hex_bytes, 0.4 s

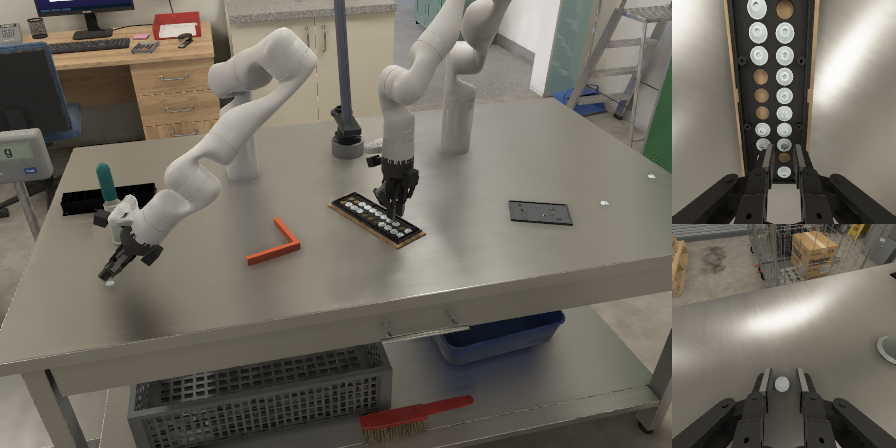R -500 730 978, -70 71 8, 11 -1 99, 26. L 129 721 1186, 0 100 0, 77 0 63, 21. Camera 778, -1 54 84, 100 2 0

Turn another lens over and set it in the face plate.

7D57F7842800800800B20800800800800800800BFD
